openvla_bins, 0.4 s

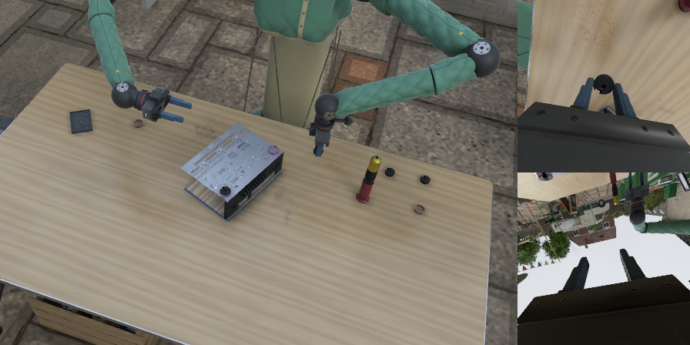R -241 -194 1774, 95 29 -15, 31 -72 62, 56. L 216 -86 1986, -6 63 77, -7 77 -64, 36. Base. Camera 1554, 7 -64 -77

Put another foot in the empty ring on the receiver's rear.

128 128 128 128 128 128 131 65 114 93 127 133 136 70 128 128 128
